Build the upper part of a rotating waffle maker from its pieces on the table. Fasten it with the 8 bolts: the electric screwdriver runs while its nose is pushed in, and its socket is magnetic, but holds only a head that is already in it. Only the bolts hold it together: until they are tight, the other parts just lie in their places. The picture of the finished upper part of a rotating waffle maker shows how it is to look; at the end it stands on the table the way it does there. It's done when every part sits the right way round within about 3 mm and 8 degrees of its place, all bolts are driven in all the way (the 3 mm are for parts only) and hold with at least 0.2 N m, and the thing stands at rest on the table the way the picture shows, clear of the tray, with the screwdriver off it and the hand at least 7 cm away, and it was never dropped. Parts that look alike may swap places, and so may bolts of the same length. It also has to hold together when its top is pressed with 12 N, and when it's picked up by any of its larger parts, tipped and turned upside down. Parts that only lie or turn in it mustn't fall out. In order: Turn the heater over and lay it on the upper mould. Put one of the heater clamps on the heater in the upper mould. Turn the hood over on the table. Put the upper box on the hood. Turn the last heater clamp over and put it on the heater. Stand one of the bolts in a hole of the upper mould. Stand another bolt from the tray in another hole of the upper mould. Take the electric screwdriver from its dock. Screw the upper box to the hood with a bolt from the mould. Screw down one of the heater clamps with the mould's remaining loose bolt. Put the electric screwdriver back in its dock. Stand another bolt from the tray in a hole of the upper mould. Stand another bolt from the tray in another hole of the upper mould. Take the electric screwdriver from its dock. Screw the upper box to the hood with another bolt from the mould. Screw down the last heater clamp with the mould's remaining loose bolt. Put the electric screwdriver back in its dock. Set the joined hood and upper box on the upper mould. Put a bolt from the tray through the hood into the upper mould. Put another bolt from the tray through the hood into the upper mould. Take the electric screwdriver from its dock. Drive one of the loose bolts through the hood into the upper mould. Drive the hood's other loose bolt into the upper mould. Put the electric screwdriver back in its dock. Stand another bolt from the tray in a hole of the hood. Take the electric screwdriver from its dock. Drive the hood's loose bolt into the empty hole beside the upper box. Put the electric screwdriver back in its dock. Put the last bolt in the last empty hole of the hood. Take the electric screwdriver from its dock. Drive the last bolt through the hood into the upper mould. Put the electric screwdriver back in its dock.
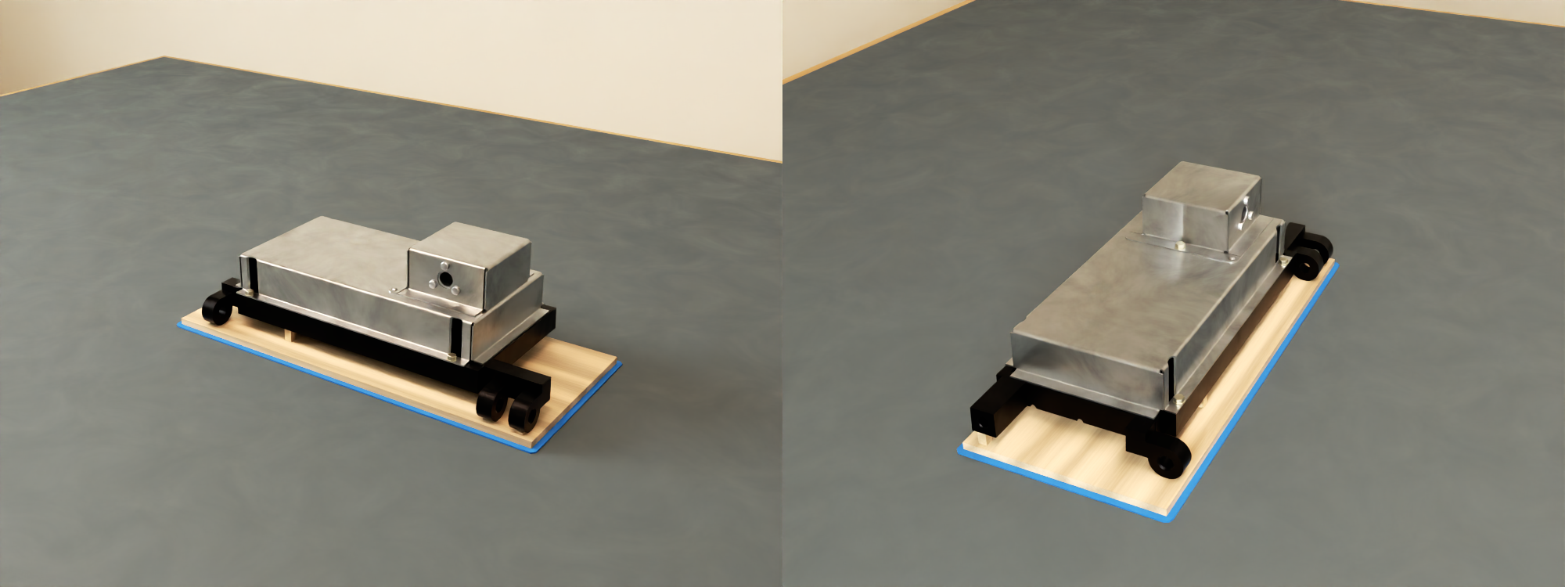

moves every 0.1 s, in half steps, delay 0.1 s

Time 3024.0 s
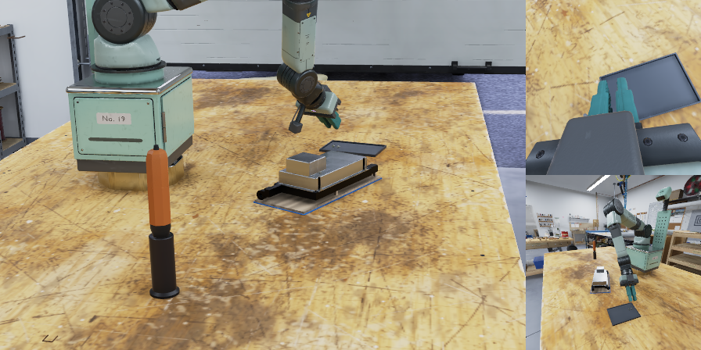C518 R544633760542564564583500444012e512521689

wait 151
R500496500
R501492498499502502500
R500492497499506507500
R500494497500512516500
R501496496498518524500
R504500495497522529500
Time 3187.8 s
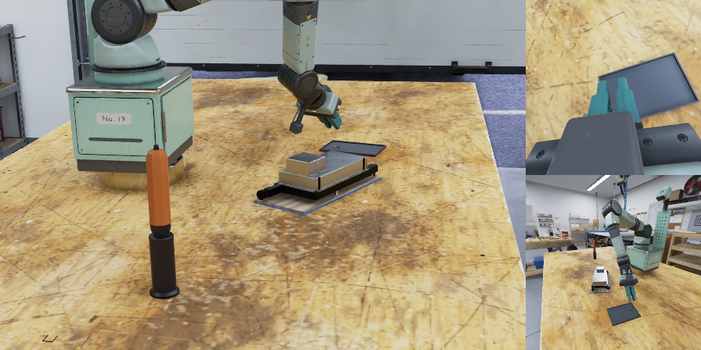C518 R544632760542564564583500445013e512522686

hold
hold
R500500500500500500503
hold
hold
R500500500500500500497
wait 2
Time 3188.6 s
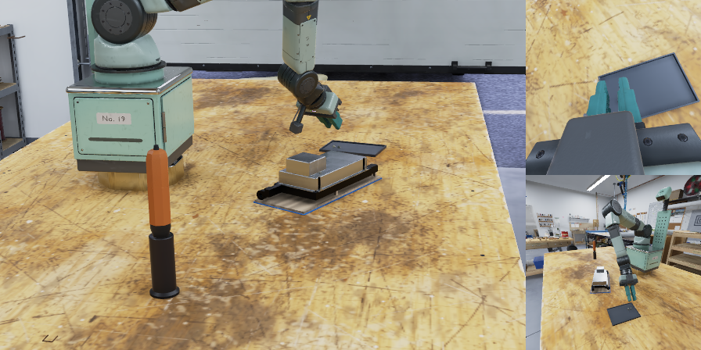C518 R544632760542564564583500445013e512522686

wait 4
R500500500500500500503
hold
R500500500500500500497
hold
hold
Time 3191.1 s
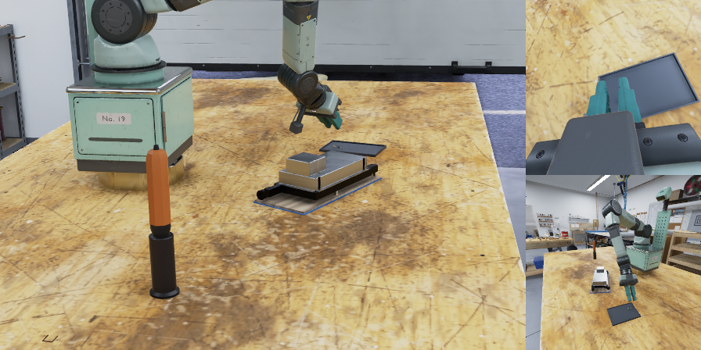C518 R544632760542564564583500445016e512522686

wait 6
R500500500500500500503
hold
hold
R500498500
R500496500499502502503
R501492498499504504503
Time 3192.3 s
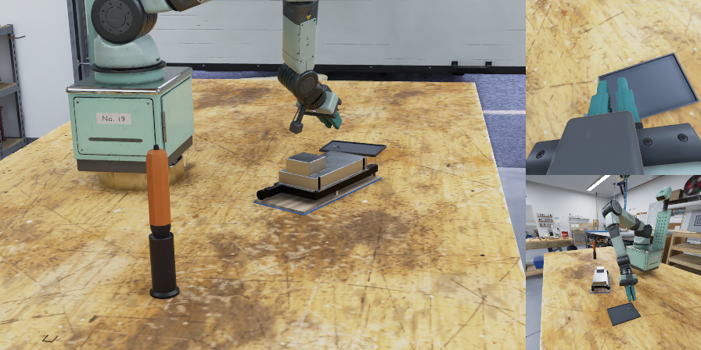C518 R544632760542565564583501444014e512521686

R501492498498508512503
R503494497499514520497
R503500497498520527500
R503504497497522529500
R501506498496524530500
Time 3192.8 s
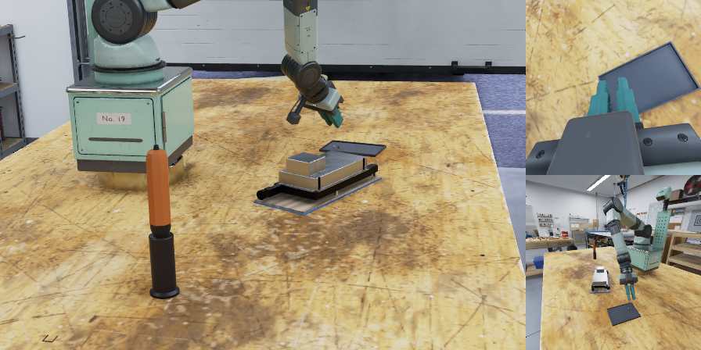C518 R545632759537574557572516432013e510517688

R503506497496526530500
R503506497496528527500
R500508497496528527500
R500508497494528526503
R501508496494528526500
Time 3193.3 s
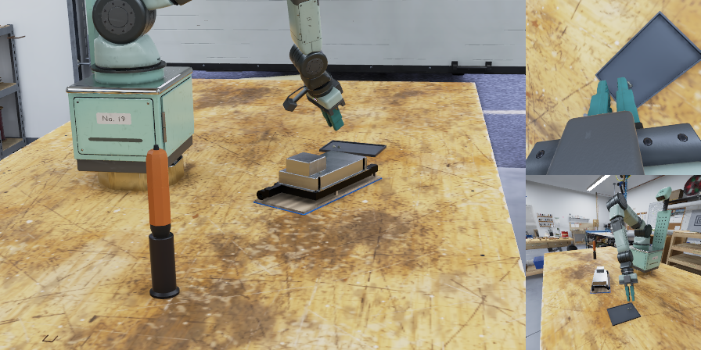C518 R545633758531583546549528417013e509513696

R501508498492528525500
R503510497492530525503
R501508498492530522500
R501508498492532522500
R500508500491532524500
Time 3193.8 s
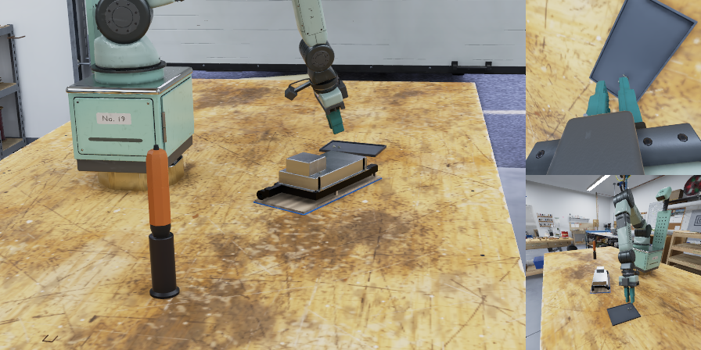C518 R545636758521592532515530406017e506510709

R501510498489532522500
R501508498489532520500
R500508500489532517500
R500508500489532517500
R502510501488534518500
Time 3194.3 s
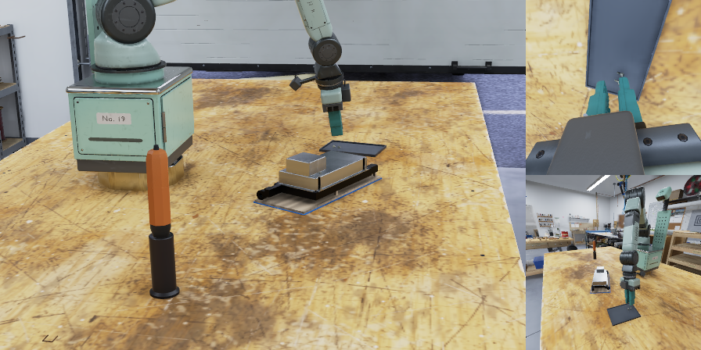C518 R546638757513597520485522403017e502510726

R501510498487534515500
R500510497486534514500
R501508498486534514500
R500510500484534513500
R500516500487528510500
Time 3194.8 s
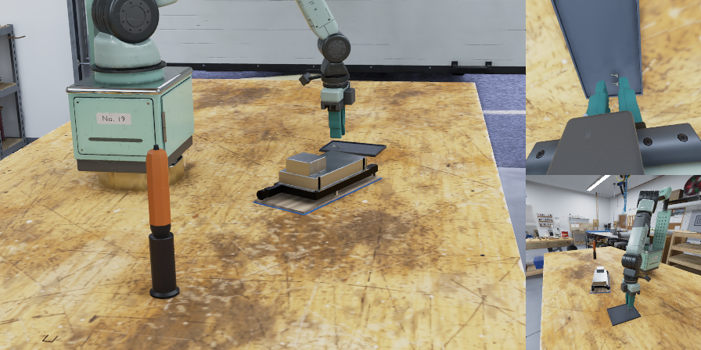C518 R546641757503600504452505412017e497516741

R500520500491520505500
R500520500495512503500
R502516501497506503500
R502510501
R500504500
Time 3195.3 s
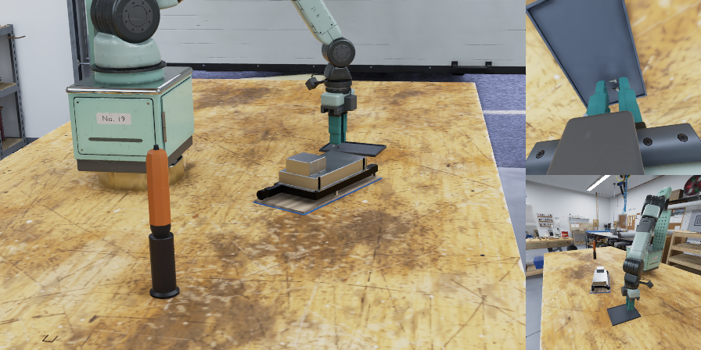C518 R546645757500600500445500417017e497522746

hold
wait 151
R500502500498496499500
R500504500497494500500
R497508500
R500508500
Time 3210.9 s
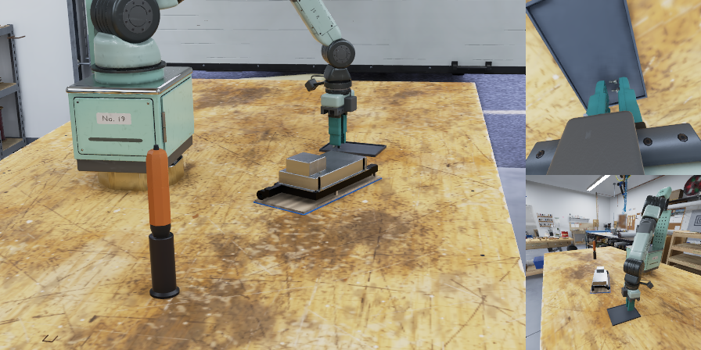C518 R546645757500600499447499415017e497522746

R500508500
R501506498
R500508500
R500508500
hold
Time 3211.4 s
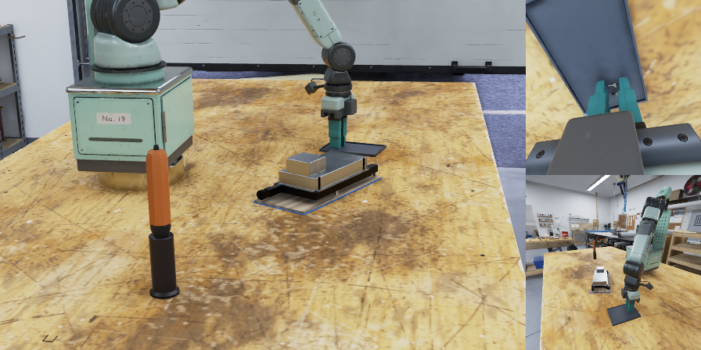C518 R546647757500600499447499415017e498524746

hold
hold
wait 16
R500500500498500499497
hold
hold
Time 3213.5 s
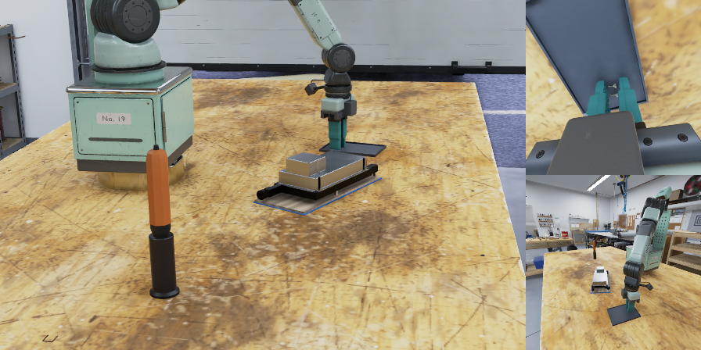C518 R546647757500600499447499415017e497524747

hold
hold
hold
hold
R500502500500500500497
hold
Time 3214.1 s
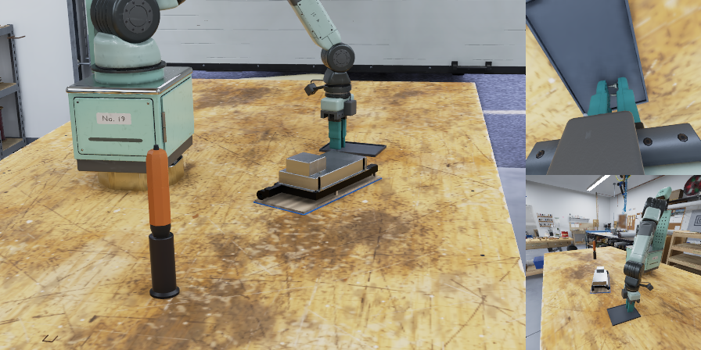C518 R546647757500600499447499415011e497524747

R500502500500500500497
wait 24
R500500500
R500496500
R502490504
R505486509
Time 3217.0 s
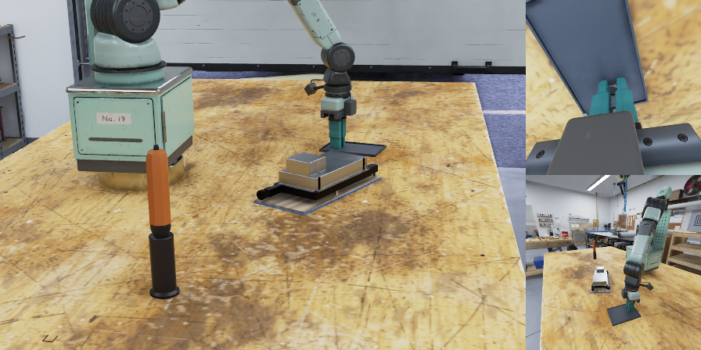C518 R546646758500600499447499415011e497523747

R509486518503498500500
R512492526
R513500529504498498500
R509506523
R506508515501498498500
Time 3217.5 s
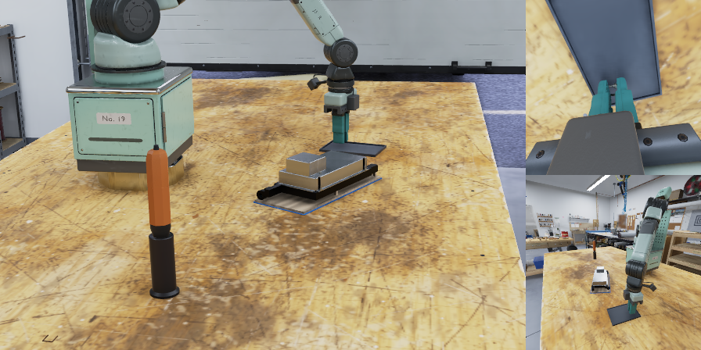C518 R549645763501600501448501414011e497525748

hold
hold
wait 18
R500502500
R500504500
R500508500
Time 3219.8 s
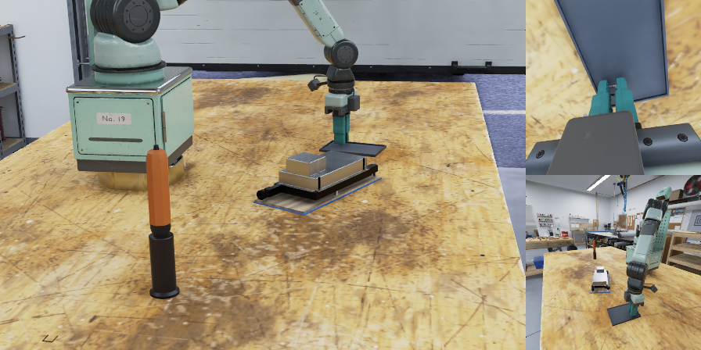C518 R549646764501600501449502414011e497526748

R502508501
R502506501
R500504500
hold
R500500500
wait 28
R500500500500500500506
hold
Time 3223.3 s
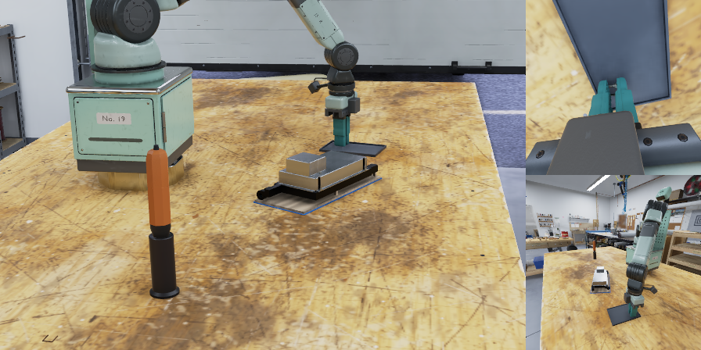C518 R549647764501600501449502414011e497527748

hold
hold
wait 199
R500492500
R500486500
R500484500499502502500
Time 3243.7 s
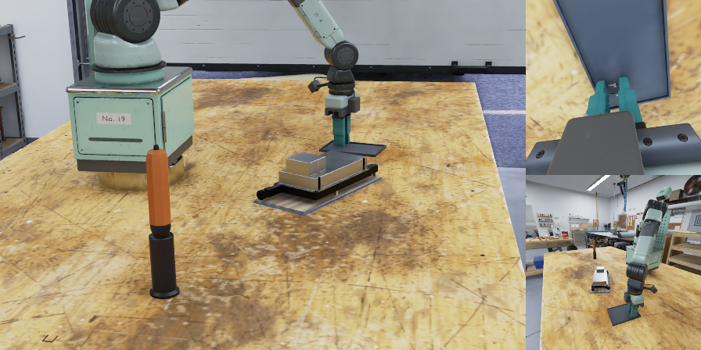C518 R549646764501600501449501414017e497526748

R500486500
R503494500499502502500
R501500498
hold
R500502500
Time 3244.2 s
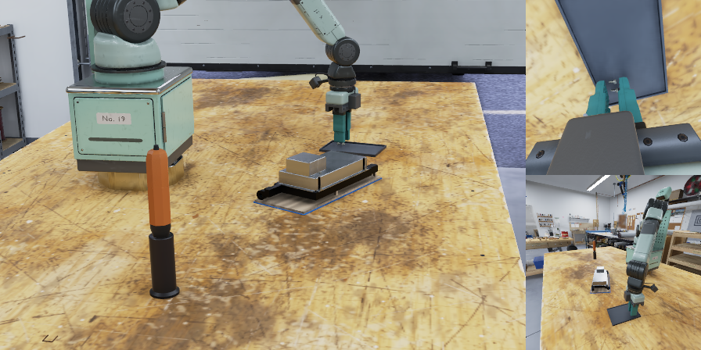C518 R549645764500600500448500415017e497525749

hold
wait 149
R500502500497496500500
R500504500
R499506502
R500508500500498500500
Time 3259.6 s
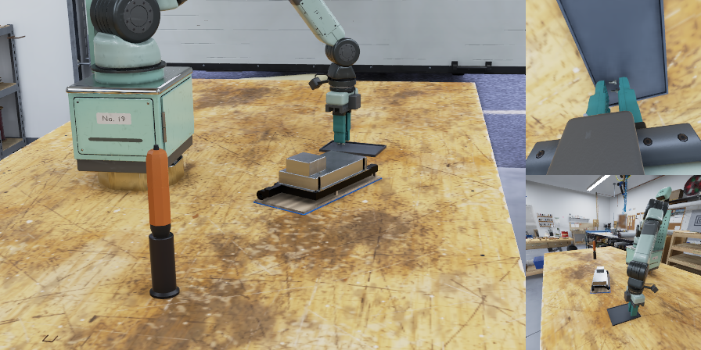C518 R549646764500600499449499414017e497526749

R499508502
R500508500
R500506500
R500506500
hold
